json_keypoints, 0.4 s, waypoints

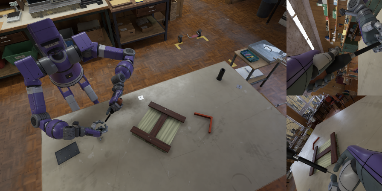R 560 26 155, -36 89 -27, 89 24 -38, 2, tips 18 34 107, 18 58 108, 7 44 68, -10 41 61. L 637 123 274, 81 -5 -58, -26 86 -43, 0, tips 66 -96 78, 21 -30 73, 5 -26 65, -11 -24 59. Base. Camera 1162 -44 1119, -51 33 -79, 60 80 -5
{"right": {"points": [603.0, -81.3, 187.0, 550.2, 23.4, 158.9, 570.0, 28.7, 150.5], "thumb": [17.9, 34.1, 106.9], "index": [18.3, 58.1, 108.0], "middle": [6.7, 44.3, 67.7], "ring": [-10.0, 41.2, 60.5]}, "left": {"points": [539.9, 129.0, 343.4, 634.9, 131.9, 269.4, 640.0, 114.6, 278.1], "thumb": [65.6, -95.7, 78.3], "index": [21.3, -29.5, 72.6], "middle": [5.0, -25.5, 65.1], "ring": [-10.9, -24.4, 59.3]}, "base": [0.0, 0.0, 0.000]}

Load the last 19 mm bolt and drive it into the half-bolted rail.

{"right": {"points": [603.3, -84.4, 188.5, 549.6, 20.0, 160.8, 571.3, 25.9, 151.6], "thumb": [18.0, 32.1, 107.0], "index": [18.0, 60.9, 108.0], "middle": [6.7, 43.6, 72.8], "ring": [-10.0, 40.6, 65.5]}, "left": {"points": [540.6, 131.6, 347.3, 635.3, 134.4, 272.9, 640.5, 117.1, 281.6], "thumb": [64.5, -95.6, 79.4], "index": [21.3, -29.6, 68.8], "middle": [5.2, -29.0, 61.5], "ring": [-11.0, -27.8, 55.0]}}
